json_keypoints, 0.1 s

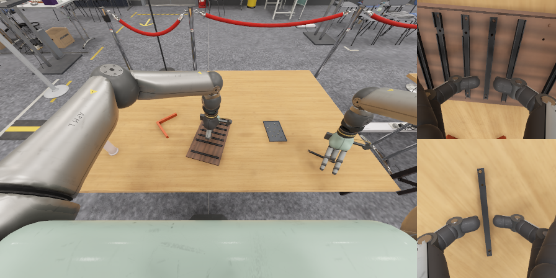R 450 -591 27, -20 -12 -97, -82 56 10, 16, tips 0 -18 129, 23 101 131, 0 16 131, -23 103 129. L 579 -17 44, 5 -1 -100, -95 30 -5, 16, tips 0 18 129, 23 -101 131, 0 -16 131, -23 -102 129. Base. Head 0 55. Camera 128 -3 640, 57 0 -82, 0 -100 0
{"right": {"points": [473.6, -577.0, 143.9, 464.2, -601.1, 25.4, 434.9, -581.3, 29.0], "thumb": [0.0, -17.5, 128.9], "index": [23.0, 100.7, 130.9], "middle": [0.0, 15.7, 130.6], "ring": [-23.0, 102.5, 129.0]}, "left": {"points": [572.9, -15.3, 163.9, 561.5, -11.3, 43.2, 596.0, -22.0, 45.0], "thumb": [0.0, 17.8, 129.1], "index": [23.0, -100.6, 131.0], "middle": [0.0, -16.0, 130.5], "ring": [-23.0, -102.3, 129.3]}, "base": [0.0, 0.0, 0.000], "head": [-0.002, 0.959]}

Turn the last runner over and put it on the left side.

{"right": {"points": [473.7, -575.8, 140.6, 464.4, -600.0, 22.1, 435.0, -580.2, 25.7], "thumb": [0.0, -17.8, 129.0], "index": [23.0, 103.1, 128.6], "middle": [0.0, 14.9, 130.6], "ring": [-23.0, 102.4, 128.9]}, "left": {"points": [572.9, -15.2, 163.9, 561.3, -11.2, 43.2, 596.1, -22.0, 45.0], "thumb": [0.0, 18.3, 128.9], "index": [23.0, -103.0, 128.7], "middle": [0.0, -15.6, 130.5], "ring": [-23.0, -102.2, 129.4]}}
